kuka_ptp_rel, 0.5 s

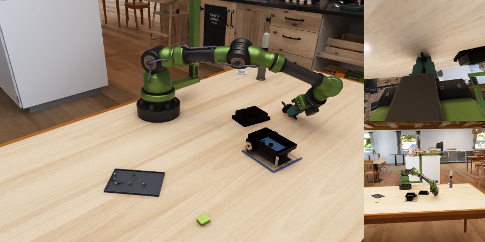R joints -20 75 34 44 -33 109 22, 368 364 19, -63 23 -74, -35 -94 1, 13. Camera 875 -647 553, -66 58 -48, 66 75 0

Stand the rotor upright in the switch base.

PTP_REL {A1 0.67, A2 -2.80, A3 0.06, A4 2.02, A5 0.26, A6 -0.22, A7 0.46}
GRIP(0.0)
